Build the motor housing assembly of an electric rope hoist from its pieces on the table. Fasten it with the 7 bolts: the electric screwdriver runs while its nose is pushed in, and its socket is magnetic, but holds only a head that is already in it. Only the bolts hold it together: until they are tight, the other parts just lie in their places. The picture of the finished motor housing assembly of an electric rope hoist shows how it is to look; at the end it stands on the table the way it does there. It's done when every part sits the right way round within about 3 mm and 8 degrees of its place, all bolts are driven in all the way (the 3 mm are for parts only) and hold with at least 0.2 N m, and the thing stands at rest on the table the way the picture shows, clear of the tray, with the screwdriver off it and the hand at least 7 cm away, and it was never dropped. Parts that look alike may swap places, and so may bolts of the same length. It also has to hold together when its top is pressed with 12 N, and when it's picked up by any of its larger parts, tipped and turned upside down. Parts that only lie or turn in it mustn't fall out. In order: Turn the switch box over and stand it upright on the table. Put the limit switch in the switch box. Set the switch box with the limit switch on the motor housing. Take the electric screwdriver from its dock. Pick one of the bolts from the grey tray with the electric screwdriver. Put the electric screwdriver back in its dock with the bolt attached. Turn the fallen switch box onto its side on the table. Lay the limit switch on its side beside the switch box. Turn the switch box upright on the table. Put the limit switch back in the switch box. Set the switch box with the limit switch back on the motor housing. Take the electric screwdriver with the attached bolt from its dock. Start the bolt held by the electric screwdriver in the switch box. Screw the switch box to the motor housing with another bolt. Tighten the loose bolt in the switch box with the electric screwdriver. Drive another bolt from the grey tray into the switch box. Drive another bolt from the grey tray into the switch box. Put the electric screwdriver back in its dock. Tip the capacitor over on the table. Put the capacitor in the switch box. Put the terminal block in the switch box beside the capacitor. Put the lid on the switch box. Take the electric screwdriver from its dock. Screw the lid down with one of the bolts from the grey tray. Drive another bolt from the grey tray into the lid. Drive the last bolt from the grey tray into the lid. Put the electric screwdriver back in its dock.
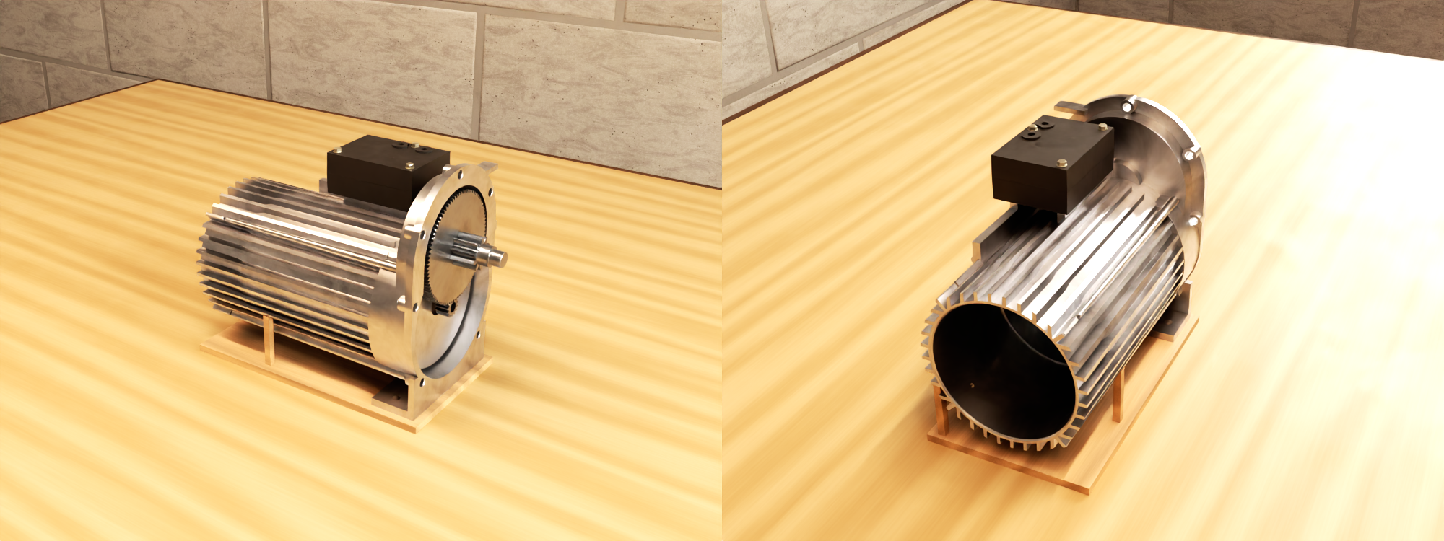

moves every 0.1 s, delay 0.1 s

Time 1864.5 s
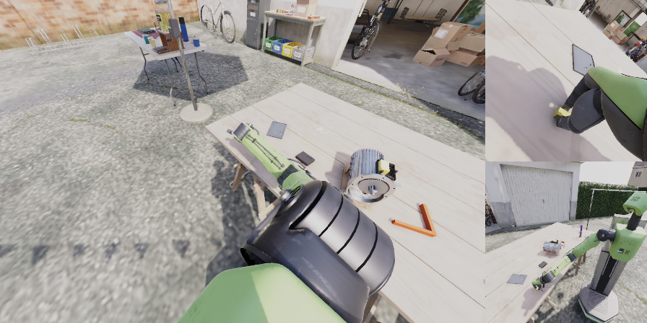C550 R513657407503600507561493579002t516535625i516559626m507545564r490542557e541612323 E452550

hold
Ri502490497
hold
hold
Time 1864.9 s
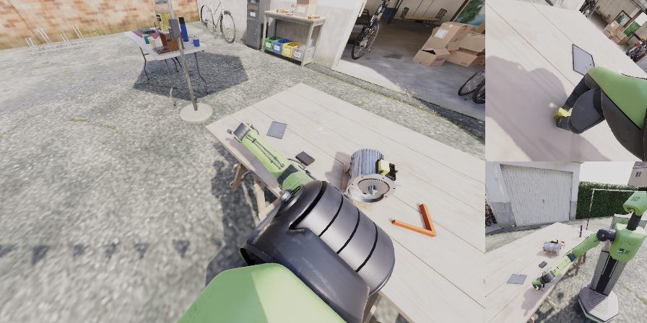C550 R513657407503600507561493579002t516534625i516558626m507545564r490542557e541612323 E452550

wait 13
Rt501507498i501493498
Rt500502500i500498500
Rt500499500i500501500
Rt500498500i500502500
Rt500497499i500503499
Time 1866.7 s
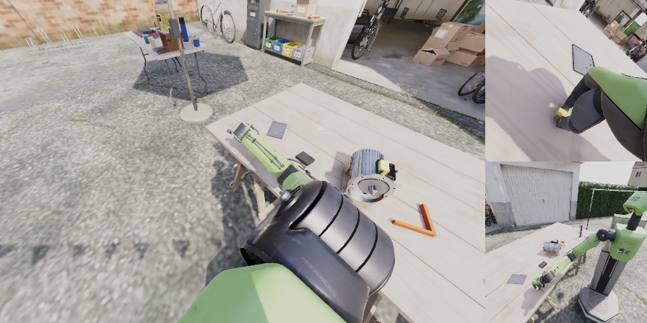C550 R513657407503600507561493579004t515533625i516560627m507545564r490542557e541612323 E452550

Rt500495499i499505499m500500501r500500501
Rt500492500i499508500m500501503r500498505
Rt500494500i499506500m500499507r500499505
Rt500497500m499499504r500499506
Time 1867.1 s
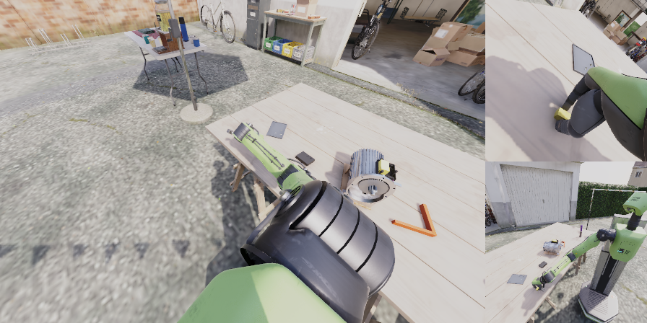C550 R513657407503600507561493579013t515528624i516565626m507545565r490542558e541612323 E452550

Rm499498505r500499505
Rm500499504
hold
Rm500500502
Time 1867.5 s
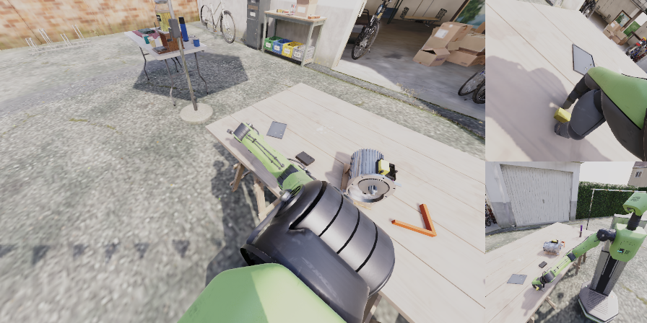C550 R513657407503600507561493579016t515525624i515569626m506543572r490540565e541612323 E452550

hold
Rm500501501
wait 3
R500496500
R500489500e501490500
R500481500e501481499
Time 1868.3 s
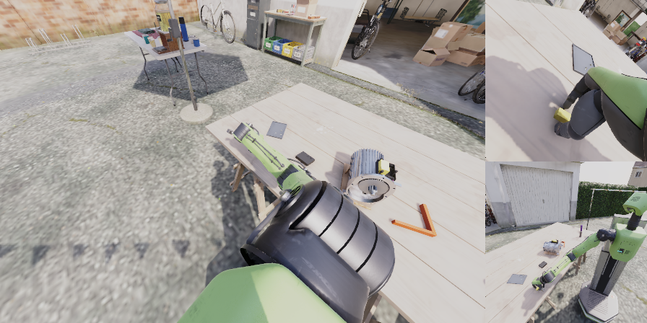C550 R513657407504600507561492579017t515525624i515569626m507544574r490540566e541612323 E452550

R500477500e501477499
R500480499e501479499
R500485500
R500493500e501493500
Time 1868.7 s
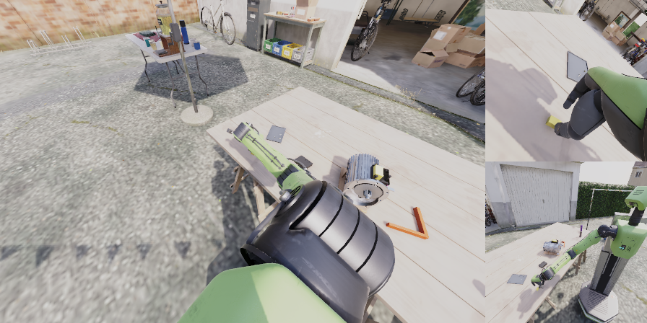C550 R513657407503600507561492579017t515525624i515569626m507544574r490540566e541612324 E452550

hold
hold
hold
hold
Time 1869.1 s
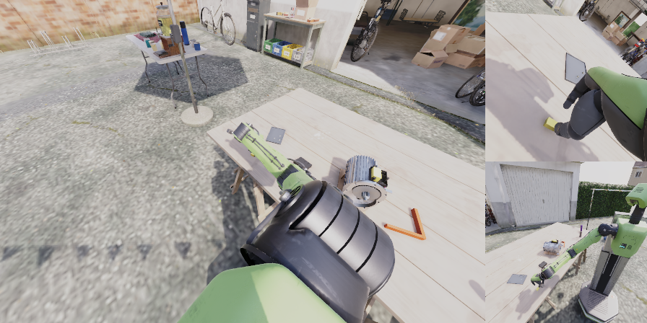C550 R513657407503600507561493579017t515525624i515569626m507544574r490540566e541612323 E452550

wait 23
R500499500501499500500t500497500i500503500
R499498504503497501500t500495500i500506500
R498496508506496502500t500495500
R496493511509493503500
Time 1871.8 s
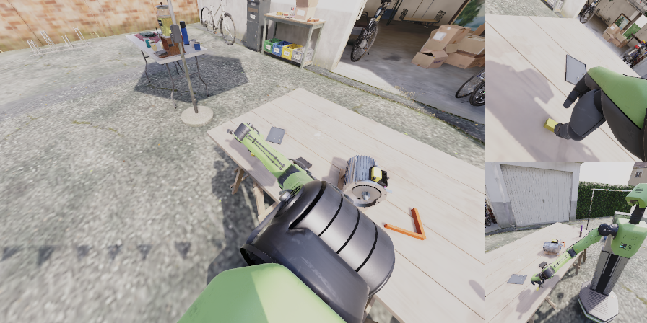C550 R513657408503600509559491580021t515522625i515572626m507544574r490540566e542612323 E452550

R493490513511490504500
R491488512512489504500
R490487511512489504500
R488487509511488504500
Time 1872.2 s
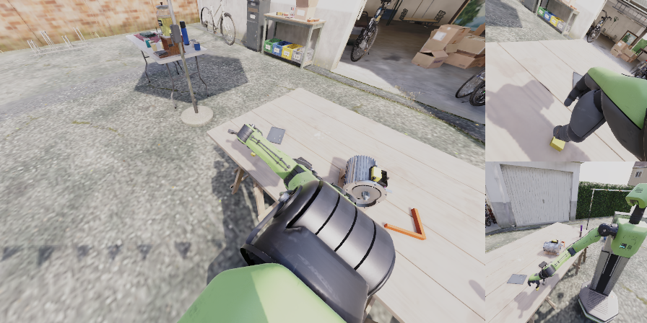C550 R510652413495597524549481585025t515519624i515575626m507544574r490540566e547611322 E452550

R487486507511488505500
R485486504511487505500
R485486501510487505500
R490486501510487504500
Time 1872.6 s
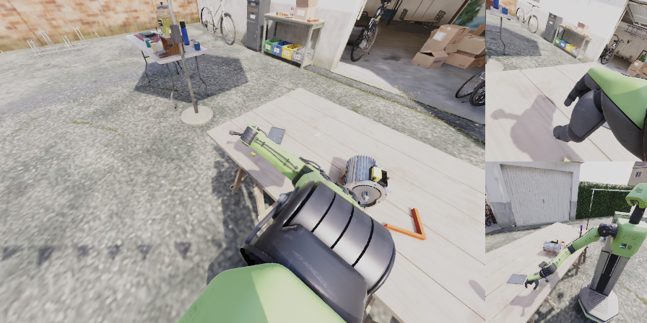C550 R504646417483591538534469589025t515519624i515575626m507544574r490540566e554610321 E452550

R497487501509487502500
R511489503509487498500
R525491506508487495500
R531492507506488493500
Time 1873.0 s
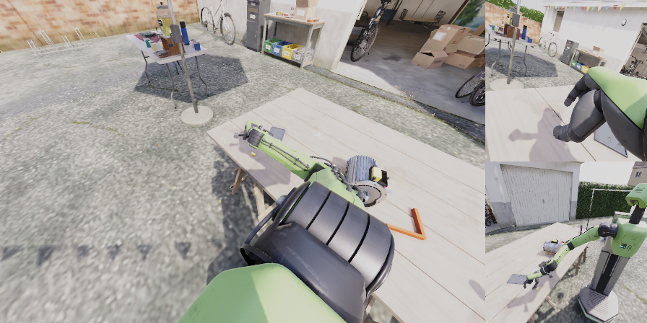C550 R503640417473585546516457589025t515519624i515575626m507544574r490540566e564604320 E452550

R531491507505488491500
R527491506503487491500
R521491503502486491500
R516491501500486491500
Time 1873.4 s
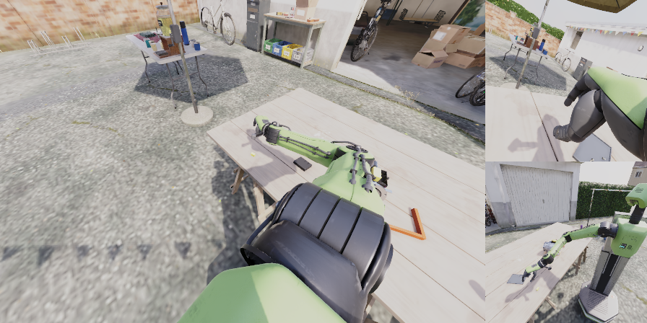C550 R516636420475585547493450586025t515519624i515575626m507544574r490540566e576587323 E452550

R511491499499486491500
R506492497498486491500
R502494496497486492500
R498496494495486492500
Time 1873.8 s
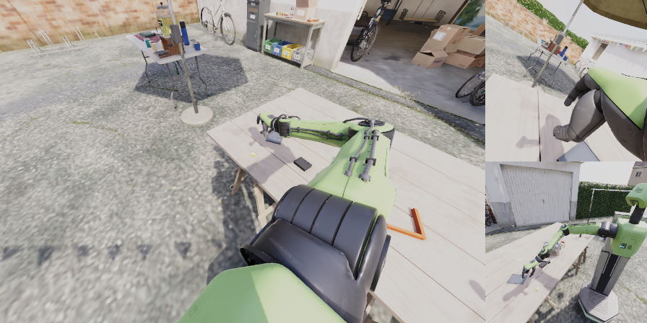C550 R521633420477588541468453582025t515519624i515575626m507544574r490540566e579570327 E452550

R496497493494486492500
R494498491493486492500
R492500489493487492500
R491501488492487492500
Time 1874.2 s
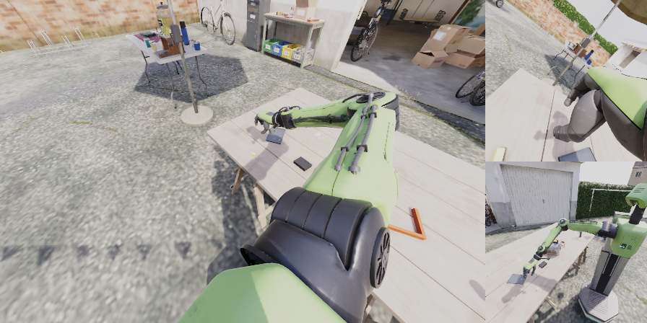C550 R520632416480594528445465576025t515519624i515575626m507544574r490540566e575555333 E452550

R490502488491488493500
R489504486491488493500
R488506485491488492500
R490505487492491493500
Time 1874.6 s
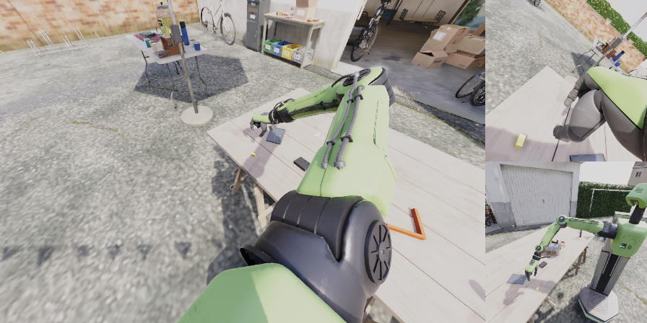C550 R516634409487598513429482567025t515519624i515575626m507544574r490540566e567546338 E452550

R492504490493494495500
R496502494496496497500
hold
R500500499
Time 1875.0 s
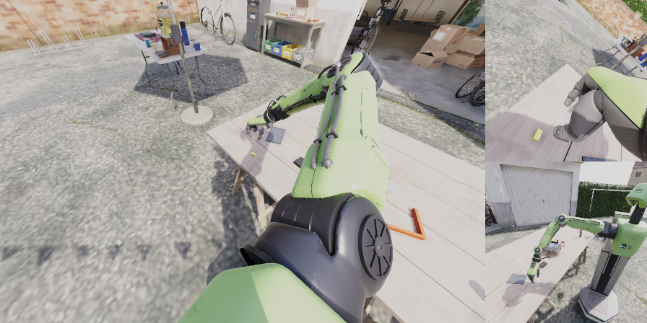C550 R513636404494600502421494561025t515519624i515575626m507544574r490540566e559541342 E452550

hold
hold
R500501500
R500508500e501508500
R500517500e501518500
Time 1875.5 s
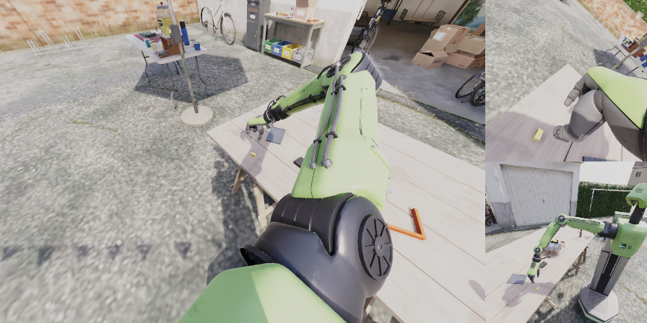C550 R513636404495600502421494560025t515519624i515575626m507544574r490540566e559541342 E452550

R500523501e500524500
R500524501e500525500
R499521500e500522500
R499515500e500517500
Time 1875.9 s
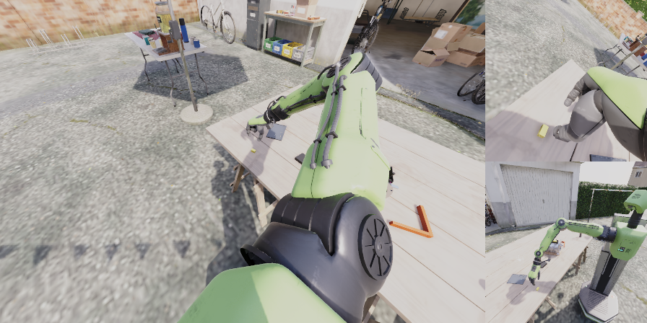C550 R513636404495600502421494561025t515519624i515575626m507544574r490540566e559541342 E452550

hold
hold
hold
hold
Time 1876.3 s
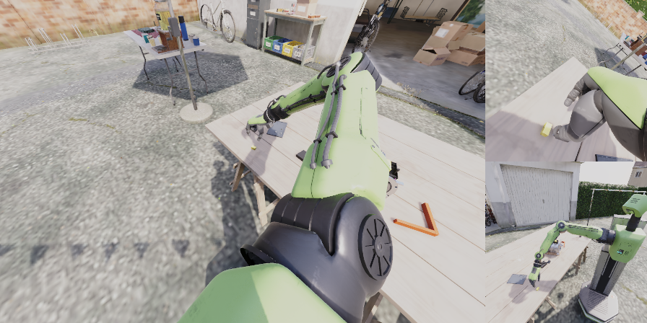C550 R513636404494600502421494560025t515519624i515575626m507544574r490540566e559541342 E452550

hold
hold
R500503500
R500509500e500510500
R500517500e500518500
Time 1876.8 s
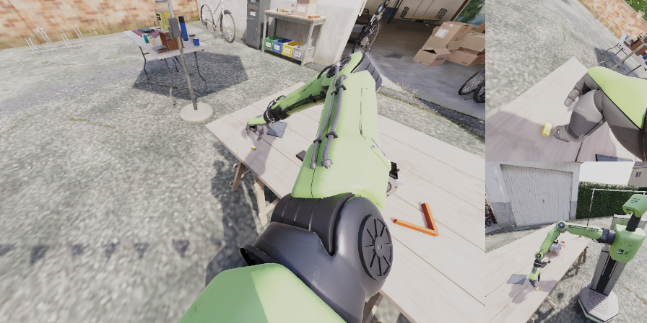C550 R513636404494600502421494560025t515519624i515575626m507544574r490540566e559541342 E452550

R500523500e500523500
R500524500e500525500
R499521501e500522500
R499514501
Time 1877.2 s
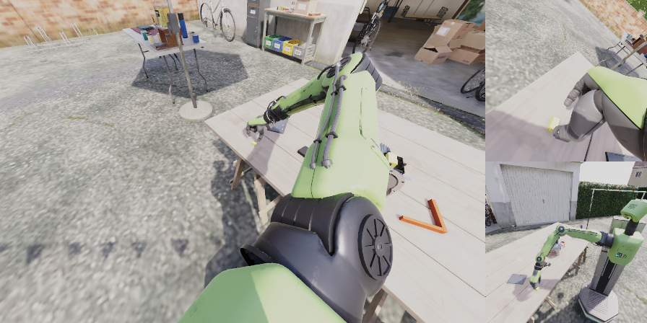C550 R513636404495600502421494560025t515519624i515575626m507544574r490540566e559541342 E452550

hold
R500500499
hold
hold
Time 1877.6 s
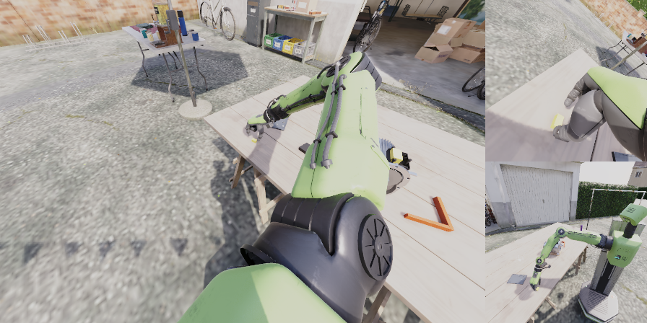C550 R513635404494600502421494560025t515519624i515575626m507544574r490540566e559541342 E452550

hold
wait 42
R500503500
R500509500e500510500
R500515500e500515500
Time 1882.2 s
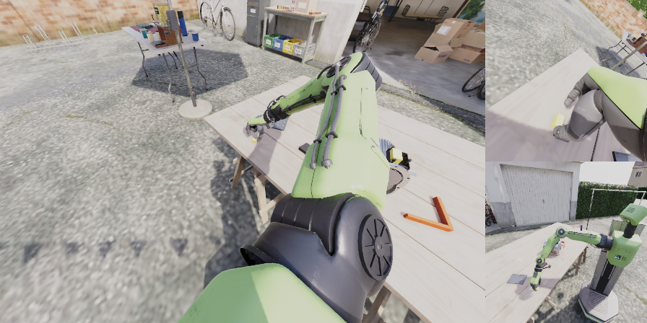C550 R513636404494600502421494560025t515519624i515575626m507544574r490540566e559541342 E452550

R500514500e500515500
R500508500
hold
hold
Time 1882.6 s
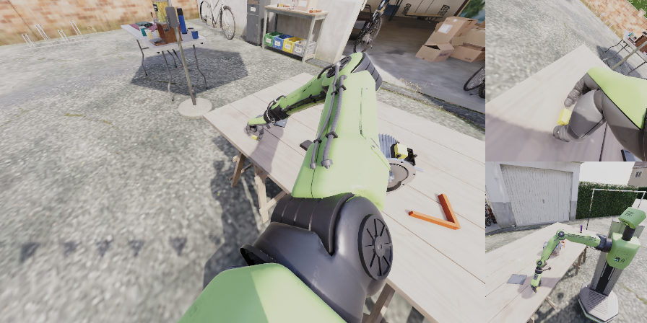C550 R513636404494600502421494560025t515519624i515575626m507544574r490540566e559541342 E452550

hold
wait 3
R500500500
R500501501500501500500
hold
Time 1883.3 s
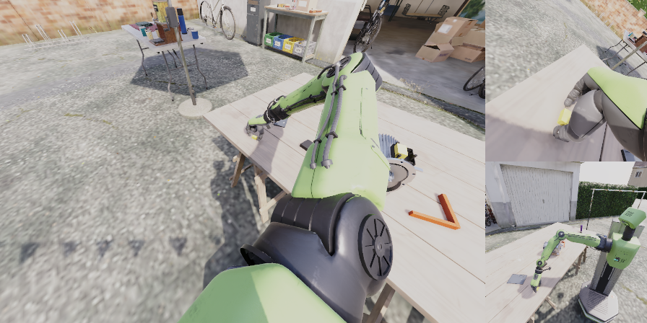C550 R513636404494600502421494560025t515519624i515575626m507544574r490540566e559541342 E452550

hold
hold
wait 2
Rt500506500i500494500
hold
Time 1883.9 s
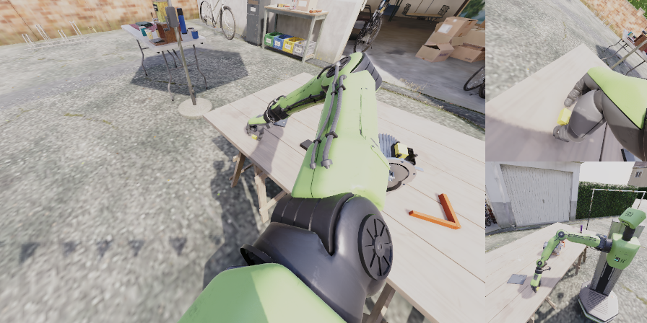C550 R513636404494600502421494561025t515520624i515574626m507544574r490540566e559541342 E452550

Rt500506500i500494500
Rt500504499i500495499
Rt500508498i501491498m500500497r500500498
Rt499500500i499500500m499500500r500500501
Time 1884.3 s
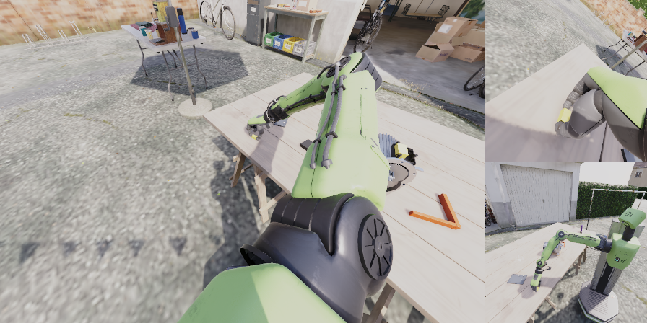C550 R513636404494600502421494561013t515527624i515566625m507544574r490540566e559541342 E452550

Rt500498501r500500501
Rt500498501m500500502
Ri500501500
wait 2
Rt500504500i500497500
Rt500506500i500495500
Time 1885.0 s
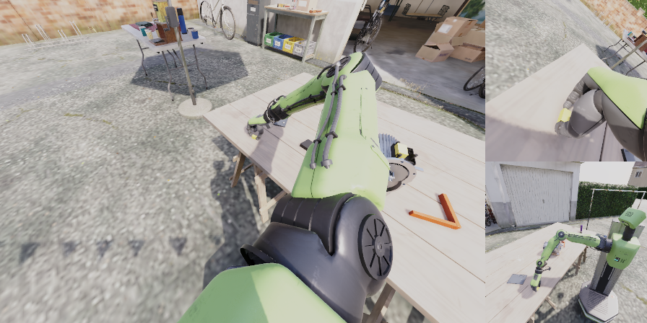C550 R513636404494600502421494561015t515526625i515567625m506544574r490540566e559541342 E452550

Rt500506500i500495500
Rt500502499i500498499
Rt501506498i501494498m500500499r500500499
Rt501509497i502491497m500500497r500500497
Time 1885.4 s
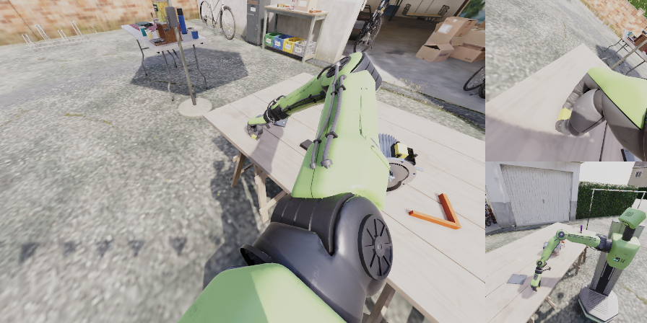C550 R513636404494600502421494561010t515529625i515565626m506544574r490540566e559541342 E452550

Ri501492498
Rm500500497r500500497
Rm500500497r500500497
Rm500500497r500500497
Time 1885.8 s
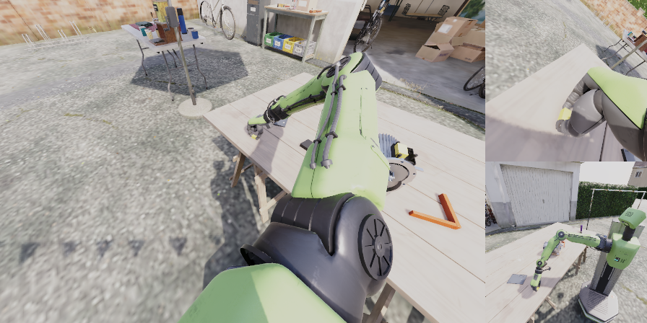C550 R513636404494600502421494561009t515530624i515564625m507544571r490540563e559541342 E452550

Rm500500497r500500497
Rm500500497r500501497
R499498500m500500497
R499492500m500500497e499491500
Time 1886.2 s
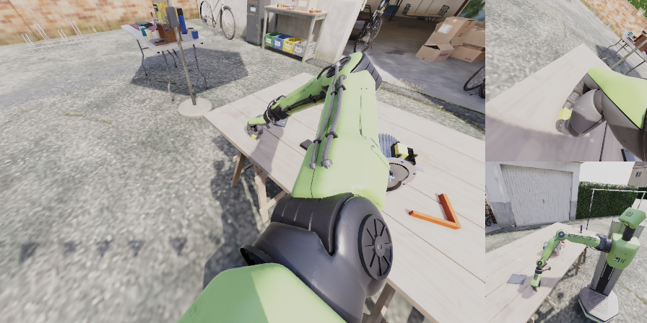C550 R513636404494600502421494561009t515530624i515564625m507544567r490540559e559541342 E452550

R500484500m500500497r500501499e499483500
R500477499m500501498e500476500
R500475498r500501499e500474500
R500475499e500473500
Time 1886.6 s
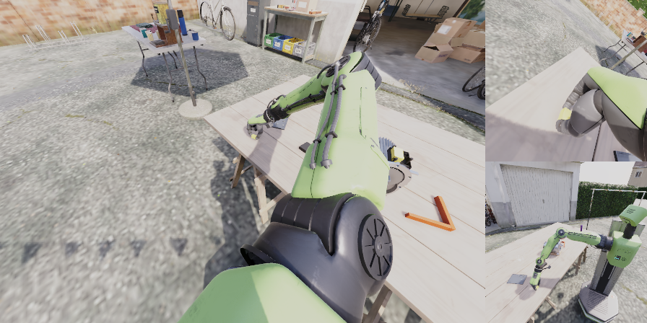C550 R513635405494600502421494561009t515530624i515565625m507545564r490542557e559541342 E452550

R501479499e500477500
R501486499e500484500
Rt500507498
hold
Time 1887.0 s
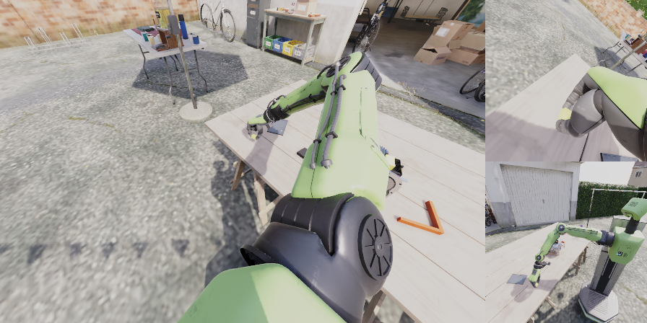C550 R513636404494600502421494561010t515530624i515565625m507545563r490542557e559541342 E452550

hold
hold
hold
hold
hold
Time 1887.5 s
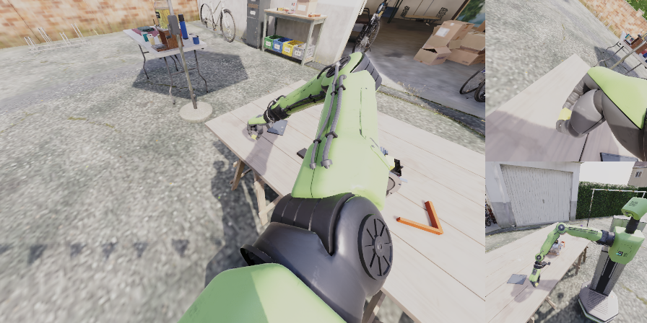C550 R513636404494600502421494561010t515530624i515564625m507545563r490542557e559541342 E452550

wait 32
Ri501492498
hold
hold
hold
hold
hold
hold
hold
hold
hold
R500499499
R500494499e500494500
R500487500e499486500
R500479500e499479500
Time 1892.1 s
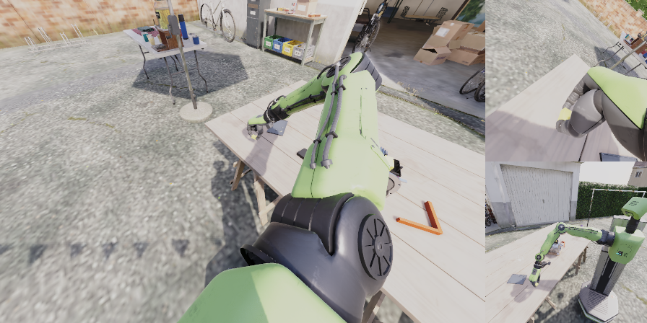C550 R513636404494600502421494561010t515530624i515564625m507545563r490542557e559541342 E452550

R500474499e500473500
R500470499e500469500
R500470498e500467500
R500471497e500466500
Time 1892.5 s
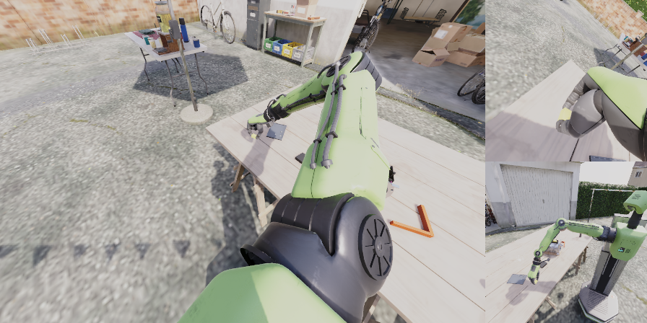C550 R513634405494600502421494561010t515530624i515564625m507545563r490542557e559541342 E452550

R501474497e500468500
R502480497e500473500
R502489496e500481500
R501496497501501498500
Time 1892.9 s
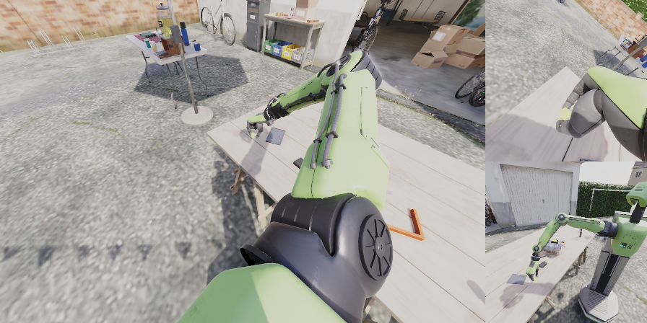C550 R512634405493600502421494560010t515530624i515564625m507545563r490542557e559541342 E452550

hold
hold
hold
hold
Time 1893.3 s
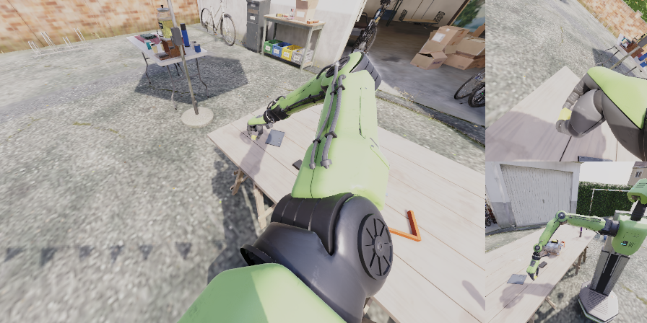C550 R513636404495600502421495561010t515530624i515564625m507545563r490542557e558541342 E452550

hold
R500495500
R500488500e501489500
R500481500e501482500
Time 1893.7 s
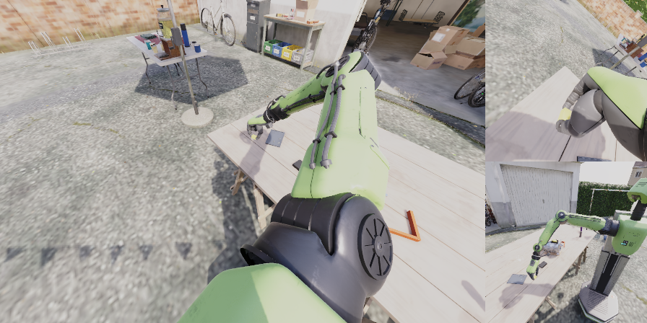C550 R513636404495600502421495561010t515530624i515564625m507545563r490542557e558542342 E452550

R500475499e501476500
R500471499e501472500
R500470499e501469500
R500470498e501467500
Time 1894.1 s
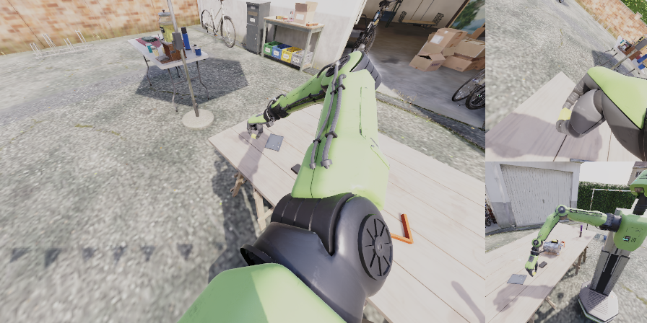C550 R513634405494600502421494560010t515530624i515564625m507545563r490542557e558542342 E452550

R501473497e501468500
R502478497e501472500
R502486496e501480500
Rt501507499
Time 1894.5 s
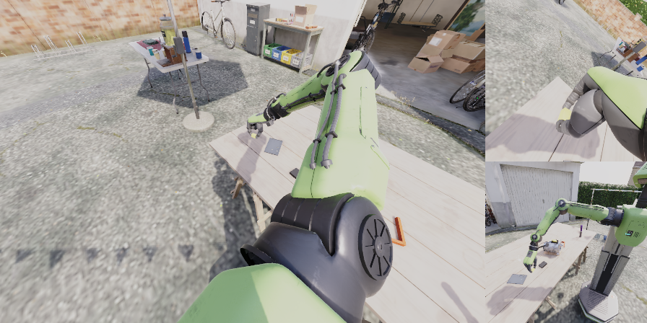C550 R513634405494600502421494561010t515530624i515564625m507545563r490542557e558542342 E452550

hold
hold
Rt501508498
hold
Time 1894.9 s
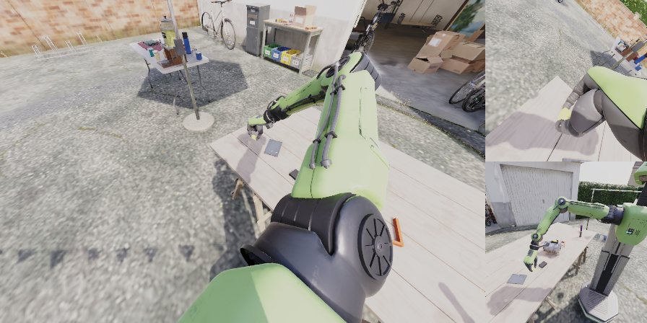C550 R513636404495600502421495561010t515530625i515564625m507545563r490542557e558541342 E452550

hold
R500499500501500500500
R501498502503501502500
R503496505506502503500
R504493509510504505500
